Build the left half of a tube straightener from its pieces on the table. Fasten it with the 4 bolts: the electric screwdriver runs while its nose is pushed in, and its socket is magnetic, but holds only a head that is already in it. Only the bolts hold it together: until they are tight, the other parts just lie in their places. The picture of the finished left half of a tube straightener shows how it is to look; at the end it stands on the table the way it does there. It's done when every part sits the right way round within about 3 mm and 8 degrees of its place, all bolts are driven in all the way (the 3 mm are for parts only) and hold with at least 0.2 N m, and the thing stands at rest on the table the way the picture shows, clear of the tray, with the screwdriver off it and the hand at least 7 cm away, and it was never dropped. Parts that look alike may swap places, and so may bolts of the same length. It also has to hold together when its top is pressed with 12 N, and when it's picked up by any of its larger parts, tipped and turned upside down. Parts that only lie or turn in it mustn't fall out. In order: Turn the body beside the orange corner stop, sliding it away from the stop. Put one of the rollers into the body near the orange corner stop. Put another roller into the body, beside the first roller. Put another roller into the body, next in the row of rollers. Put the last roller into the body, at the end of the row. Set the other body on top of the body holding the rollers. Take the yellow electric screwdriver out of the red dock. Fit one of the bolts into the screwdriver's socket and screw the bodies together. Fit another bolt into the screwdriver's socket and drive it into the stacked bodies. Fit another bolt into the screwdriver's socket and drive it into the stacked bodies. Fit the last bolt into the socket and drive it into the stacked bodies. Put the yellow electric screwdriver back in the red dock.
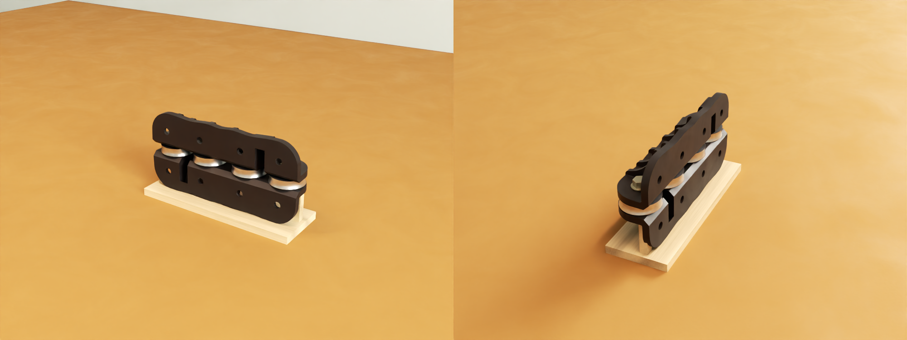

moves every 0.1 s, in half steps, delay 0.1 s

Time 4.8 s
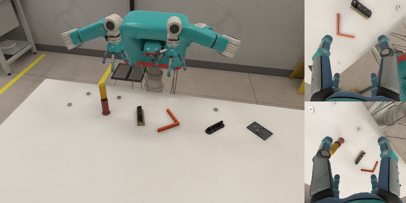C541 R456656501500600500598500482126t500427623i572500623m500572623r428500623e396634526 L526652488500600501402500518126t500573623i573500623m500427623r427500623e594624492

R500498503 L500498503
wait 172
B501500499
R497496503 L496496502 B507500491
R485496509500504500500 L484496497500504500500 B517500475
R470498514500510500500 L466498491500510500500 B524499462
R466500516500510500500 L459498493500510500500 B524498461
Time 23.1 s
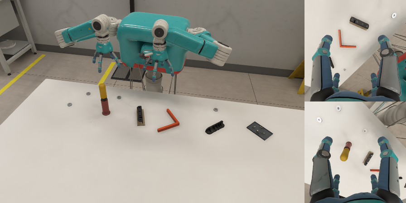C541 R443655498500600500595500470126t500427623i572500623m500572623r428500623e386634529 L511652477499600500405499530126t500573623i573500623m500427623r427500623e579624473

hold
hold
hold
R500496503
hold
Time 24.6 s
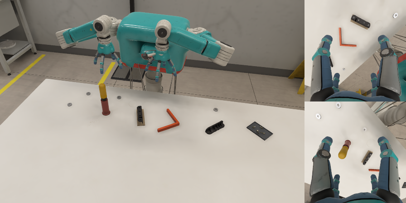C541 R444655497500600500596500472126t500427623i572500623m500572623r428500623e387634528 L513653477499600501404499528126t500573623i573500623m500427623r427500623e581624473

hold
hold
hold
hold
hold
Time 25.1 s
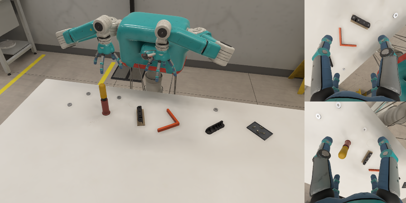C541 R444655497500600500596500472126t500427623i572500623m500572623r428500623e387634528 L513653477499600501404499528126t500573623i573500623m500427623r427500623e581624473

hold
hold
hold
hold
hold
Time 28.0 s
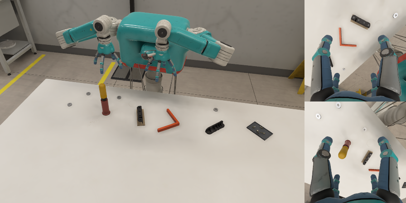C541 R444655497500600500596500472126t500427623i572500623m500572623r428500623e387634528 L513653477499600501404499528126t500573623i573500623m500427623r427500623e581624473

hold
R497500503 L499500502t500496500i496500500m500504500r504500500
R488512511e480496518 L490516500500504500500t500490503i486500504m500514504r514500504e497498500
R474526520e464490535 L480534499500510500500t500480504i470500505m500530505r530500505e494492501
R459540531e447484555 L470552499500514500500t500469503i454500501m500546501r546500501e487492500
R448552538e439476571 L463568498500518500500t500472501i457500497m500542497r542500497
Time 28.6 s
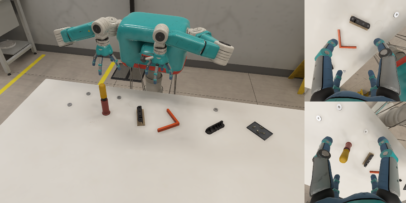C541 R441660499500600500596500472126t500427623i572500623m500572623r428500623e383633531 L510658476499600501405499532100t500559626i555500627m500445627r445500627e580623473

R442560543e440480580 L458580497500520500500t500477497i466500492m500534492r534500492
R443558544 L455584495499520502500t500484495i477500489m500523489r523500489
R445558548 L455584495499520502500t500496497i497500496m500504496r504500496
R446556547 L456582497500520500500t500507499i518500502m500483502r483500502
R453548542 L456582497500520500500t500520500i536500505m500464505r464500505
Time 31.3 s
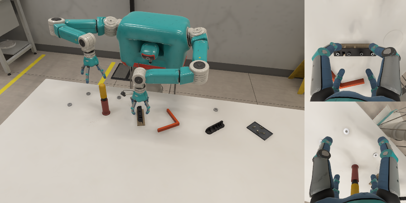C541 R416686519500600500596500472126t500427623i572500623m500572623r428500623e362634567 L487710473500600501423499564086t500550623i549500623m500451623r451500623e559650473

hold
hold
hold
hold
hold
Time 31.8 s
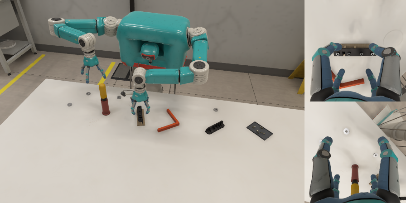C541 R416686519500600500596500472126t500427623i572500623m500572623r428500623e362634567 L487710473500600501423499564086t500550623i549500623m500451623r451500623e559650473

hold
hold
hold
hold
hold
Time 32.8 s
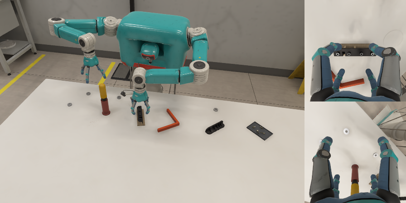C541 R416686519500600500596500472126t500427623i572500623m500572623r428500623e362634567 L487710473500600501423499564086t500550623i549500623m500451623r451500623e559650473

hold
hold
hold
hold
hold
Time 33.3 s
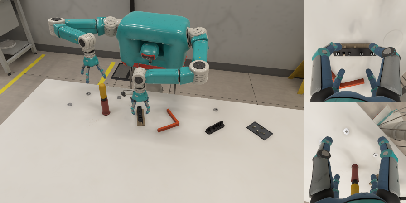C541 R416686519500600500596500472126t500427623i572500623m500572623r428500623e362634567 L487710473500600501423499564086t500550623i549500623m500451623r451500623e559650473

hold
hold
hold
hold
hold
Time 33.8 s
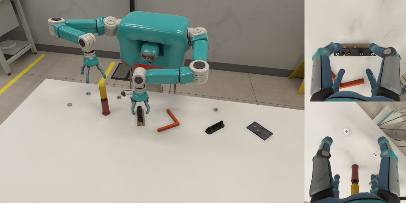C541 R416686519500600500596500472126t500427623i572500623m500572623r428500623e362634567 L487710473500600501423499564086t500550623i549500623m500451623r451500623e559650473

hold
hold
hold
hold
hold
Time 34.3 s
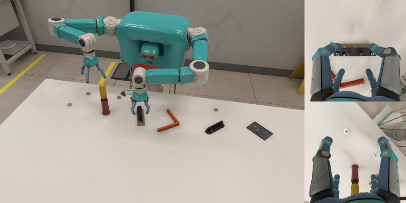C541 R416686519500600500596500472126t500427623i572500623m500572623r428500623e362634567 L487710473500600501423499564086t500550623i549500623m500451623r451500623e559650473

hold
hold
L500504503
L500518503
L503532503
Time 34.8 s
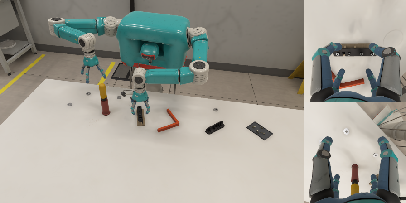C541 R416686519500600500596500472126t500427623i572500623m500572623r428500623e362634567 L487712473500600501423499564086t500550623i549500623m500451623r451500623e559651473

L503538503
L502538501
L500538500
L500532503
L500524503
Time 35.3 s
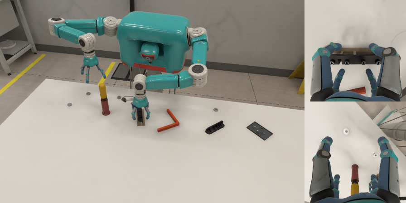C541 R416686519500600500596500472126t500427623i572500623m500572623r428500623e362634567 L487721473500600501423499564086t500550623i549500623m500451623r451500623e558656474

L502514501
L500504500
hold
hold
Lt500498500i498500500m500502500r502500500
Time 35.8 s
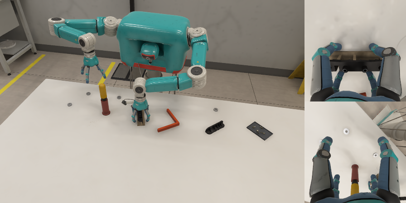C541 R416686519500600500596500472126t500427623i572500623m500572623r428500623e362634567 L487726473500600501423500564086t500550623i549500623m500450623r451500623e558658474

Lt500494500i492500500m500508500r508500500
Lt500491500i488500500m500512500r512500500
Lt500492500i488500499m500513499r512500499
Lt500492500i490500499m500511499r509500499
Lt500491499i490500498m500511498r509500498
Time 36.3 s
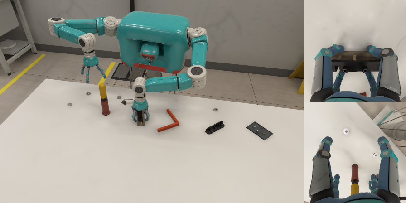C541 R416686519500600500596500472126t500427623i572500623m500572623r428500623e362634567 L487726473500600501423500564070t500542623i540500623m500459623r460500623e558658474

Lt500491499i490500499m500510499r510500499
Li490500499
Lt500496499i493500499m500507499r507500499
Lt500494499i492500499m500509499r508500499
Lt500495499i491500498m500509498r509500498
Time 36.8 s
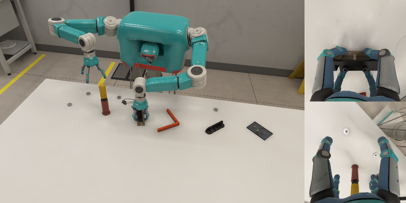C541 R416686519500600500596500472126t500427623i572500623m500572623r428500623e362634567 L487725473500600501423499564057t500534622i535500622m500464622r465500623e558658474

Li491500499m500509499
Lt500498500i493500499m500507499r507500499
Lt500499500i495500499m500505499r505500499
Lt500500501i496500500m500503500r503500500
Lt500501501i498500500m500502500r502500500
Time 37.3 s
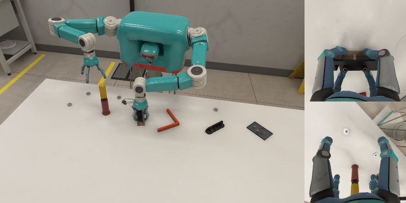C541 R416686519500600500596500472126t500427623i572500623m500572623r428500623e362634567 L487725473500600501423499564055t500533622i535500623m500465623r465500623e558658474

Lm500501500r501500500
L500502503498498499500t500502500i499500500
L495502506498480499500m500501500
L490502510500458500500r501500500
L486502514500446500500i499500500r501500500
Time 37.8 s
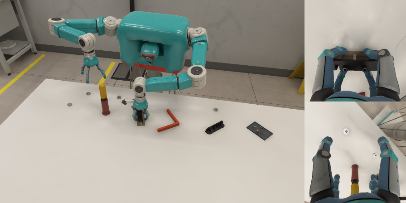C541 R416686519500600500596500472126t500427623i572500623m500572623r428500623e362634567 L487725474500600500420500560057t500534623i536500623m500464623r464500623e558658474

L486502514500442500500t500498500i496500500m500504500r504500500
L486502514500442500500t500496500i492500499m500507499r507500499
L486502514500442500500t500495499i490500498m500507498r508500498
L486502514500442500500t500497500i492500499m500504499r506500499
L486502514500442500500t500499500i493500499m500502500r504500500
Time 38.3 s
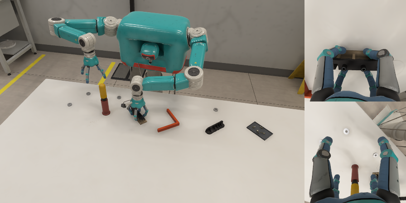C541 R416686519500600500596500472126t500427623i572500623m500572623r428500623e362634567 L483725477500600500401500514053t500533623i537500623m500467623r464500623e554660476

L486502514501442498500t500501500i495500499m500501500r503500500
L486502514501442498500m500499500r502500500
L486502514500442500500t500502500i496500499
L484502513500442500500i497500500r501500500
L486502511500442500500
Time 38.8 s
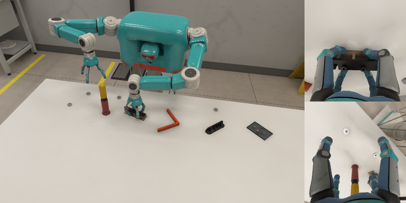C541 R416686519500600500596500472126t500427623i572500623m500572623r428500623e362634567 L479725480500600500407500463054t500533622i538500623m500466623r464500623e551662477

L486502511500442500500m500499501
L486504514500442500500i495500499m500500501
L486504514500442500500t500499500i494500499m500502500r504500499
L486504514500442500500i492500499m500503499
L484502513500442500500t500498500m500504499r505500499
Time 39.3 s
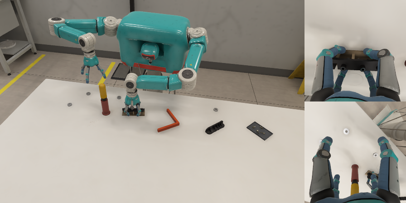C541 R416686519500600500596500472126t500427623i572500623m500572623r428500623e362634567 L475725483500600500437500422055t500534622i539500623m500466623r464500623e547665479

L486502511500444500500t500499500m500502499
L487502510500448500500i493500499r504500500
L492502506500466500500i494500499m500499500r503500500
Lt500501501
Li495500500r502500500
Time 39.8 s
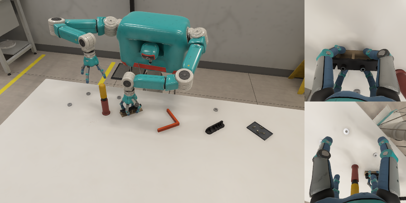C541 R416686519500600500596500472126t500427623i572500623m500572623r428500623e362634567 L472725485500600500475500403053t500534622i539500623m500467622r464500623e544667481

L500502500
Lt500501500i496500500m500498501r501500500
hold
hold
Lt500501500
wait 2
Lt500499500i494500500m500502500r503500500
Li493500499m500503499r504500499
Lt500498500i492500499r505500499
Li493500499r504500499
Lt500499500i494500499m500500499r503500500
Lt500501500i495500499m500499500r502500500
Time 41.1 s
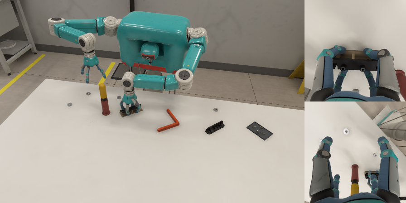C541 R416686519500600500596500472126t500427623i572500623m500572623r428500623e362634567 L471725485500600500476500403054t500534623i539500623m500467622r464500623e543667482

hold
Li496500500m500498501
Li495500500m500500501
Lt500498499i493500499m500502499r505500499
Lt500497499i491500499m500504499r506500499
Li492500499
Lt500498500i491500499
hold
Li492500499m500501500r505500499
Lt500501500i493500499r504500499
Li494500499m500499500r503500499
Li495500500r502500500
hold
Lt500499500i493500499m500501500r505500500
Lt500498500i491500499m500503500r506500499
hold
Lt500499500i492500499m500502500r505500499
Lt500501500i493500499m500501500r504500499
Li494500499m500499500r503500499
Li495500500r502500500
Lt500501500m500498500
Li494500499m500500501r503500500
Lt500499500i493500499m500502500r505500499
Lt500498500i491500498r506500499
Lm500504499r507500499
Ri502500499r498500499 Lt500498500
Ri509500496r491500496
Ri512500494r488500494
Ri520500488r480500488
hold
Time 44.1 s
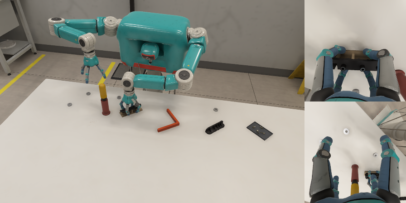C541 R416686519500600500596500472126t500427623i579500620m500572623r421500620e362634567 L471725485500600500476500403052t500533622i539500623m500468622r464500623e543667482

Ri512500491r488500491
Ri506500495r494500495
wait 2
Lt500499500i492500499m500501500r505500499
Lt500501500i494500499m500499500r503500500
hold
Lt500502501i495500500r502500500
Lm500499501
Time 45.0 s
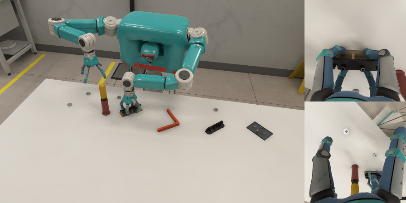C541 R416686519500600500596500472126t500427623i596500609m500572623r404500609e362634567 L471725485500600500476500403055t500534622i538500623m500466623r464500623e543667482

Lt500501500m500499500
hold
Lm500499500
Lm500501500r503500500
Lt500498500i492500499m500503500r506500499
Lt500497500i490500498m500505499r507500499
hold
Lt500499500i492500499m500502500r506500499
Li493500499m500501500r504500499
Lt500501500i494500499m500499500r503500500
Li495500499r502500500
Lt500501500m500498500
R502490501t500509500m500492500 Lt500502501i497500500m500497501r501500500
R504478498t500508502m500494502 Lt500508501i502500500m500492501r495500500
R505468497t500513503i498500502m500481504r502500502 L500496500t500514501i509500501m500486501r489500501
R505466497t500524503i496500503m500463502r504500503 L500488500t500514500i511500500m500486500r487500500
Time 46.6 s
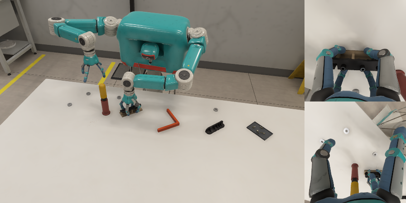C541 R417684519500600500596500472119t500435624i596500609m500567624r404500609e362633566 L471725485500600500477500403062t500538623i539500623m500463623r462500623e544667482

R507466498t500524501i493500506m500462500r507500506 L502474501500498500500i511500500r489500500
R508466499t500529497m500457491 L502462501i506500500e501492496
R517466498t500518495i495500504m500475490r505500504 L502454501i502500500r497500500
R528468497t500523489i495500504m500475484r505500504 L500450500r499500500
R549472496t500514491i494500504m500488485r506500504 L517446498500502500500
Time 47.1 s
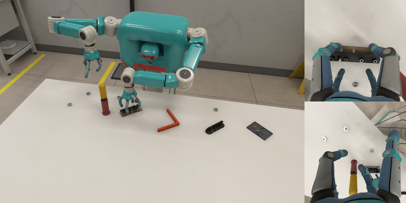C541 R420675517500600500596500472034t500469623i589500615m500516619r411500615e363630563 L471717485500600500477500403085t500550623i550500624m500451623r450500623e544665481

R575476497t500496495i507500494m500512494r493500494 L544446497500508500500
R595484498t500495495 L568450496500514500500
R601496500 L585460494500518500500
R595516500i505500495r495500496 L592468495501520498500
R584540502 L593470496501520498500
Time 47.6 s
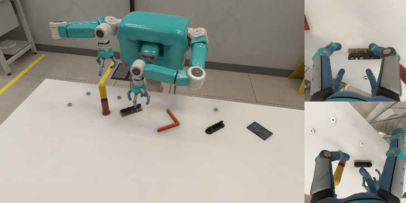C541 R442672516500600500596500472037t500474613i594500610m500524611r406500610e373629544 L487705484499600500467500406086t500550623i550500623m500451623r450500623e556660475

R561564501t500500498 L595470498501520498500
R533584501 L596470496500520500500
R513594503i500500501 L595472495500520500500e598460500
R503596503i501500500e500556503 L595472495501520498500
R500592503 L595470495501520498500
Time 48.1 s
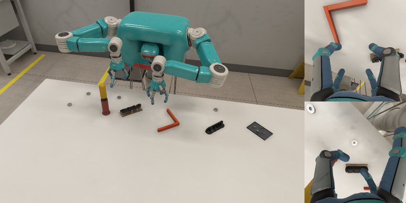C541 R453694516500600501596500472038t500474611i597500608m500526611r404500609e383641532 L513698482499600500450500414086t500550623i550500623m500451623r450500623e582654473

R500588503 L596472496500518500500
R500578503 L595472495500518500500
R499562502 L592470495501520498500
R500548503 L583472496501518498500
R500534503 L574476498500516500500
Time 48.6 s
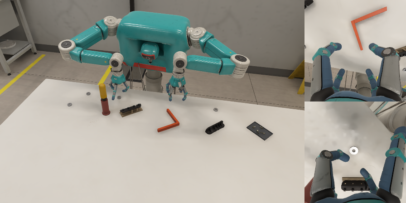C541 R453715516500600500596500472038t500474611i597500608m500526611r404500609e383655534 L538691481500600500435500424086t500550623i550500623m500451623r450500623e608645481

R502520501 L561480498500512500500
L548482498500510500500
L533486498
R499496502 L516492500
L503496503501502498500
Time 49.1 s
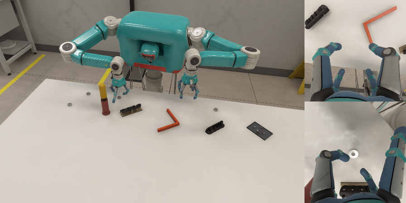C541 R453719517500600500596500472038t500474611i597500608m500526611r404500609e383658534 L551687480499600500428499430086t500550623i550500623m500451623r450500623e622639491

hold
hold
hold
hold
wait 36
R500500500
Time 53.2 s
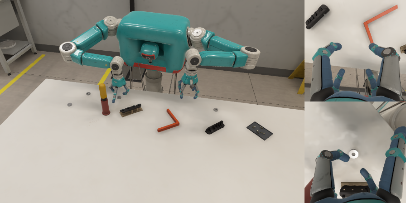C541 R453719517500600500596500472038t500474611i597500608m500526611r404500609e383658535 L551687480500600501428500431086t500550623i550500623m500451623r450500623e622638491

R499504502
R497508503
R497508503
R497508503
R497506503
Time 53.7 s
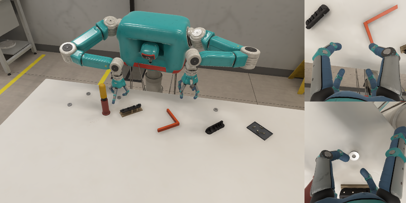C541 R453722517500600500596500472038t500474611i597500608m500526611r404500609e383659535 L551687480500600501428500431086t500550623i550500623m500451623r450500623e622638491

R497506503
R497508503
R497508503
R497508503
R499506502
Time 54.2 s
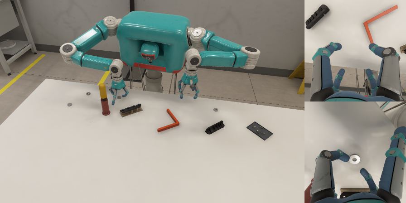C541 R452725517500600500596500472038t500474611i597500608m500526611r404500609e382661536 L551687480500600501428500431086t500550623i550500623m500451623r450500623e622638491

R499506502
R499506502
R499508502
R499508502
R499506502
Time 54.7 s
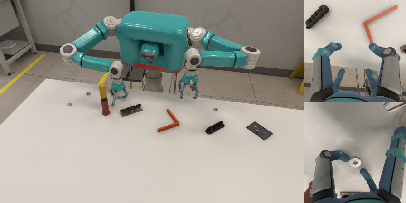C541 R451727517500600500596500472038t500474611i597500608m500526611r404500609e382662537 L551687480500600501428500431086t500550623i550500623m500451623r450500623e622638491

R502504501
R502504501
R502504501
R500498500
R499496502
Rt500500501
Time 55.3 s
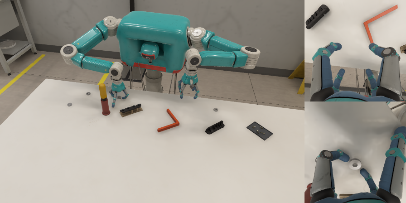C541 R451729517501600500596500472038t500474611i597500608m500526611r404500609e383663537 L551687480500600501428500431086t500550623i550500623m500451623r450500623e622638491

hold
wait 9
R500494503
R500492503t500504500m500496500
Rt500505500m500495500
Rt500505500m500495500
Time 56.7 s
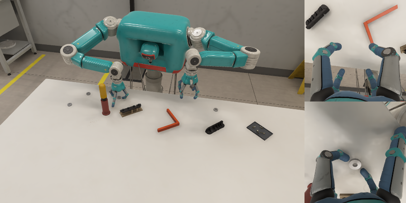C541 R451728518500600500596500472038t500475611i597500608m500525611r404500609e382663537 L551687480500600501428500431086t500550623i550500623m500451623r450500623e622638491

Rt500504500m500495500
Rt500503500m500495500
Rt500503500
Rt500499499m500499499
Rt500501498i498500502m500496497r501500501
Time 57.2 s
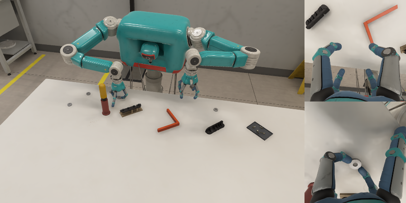C541 R451728518500600500596500472024t500481612i597500608m500519611r404500609e382663537 L551687480500600501428500431086t500550623i550500623m500451623r450500623e622638491

Ri496500504r504500503
Rt500503499i494500505m500495498r505500504
Ri494500505r505500504
Rm500497499r505500504
Ri496500503r505500504
Rr505500504
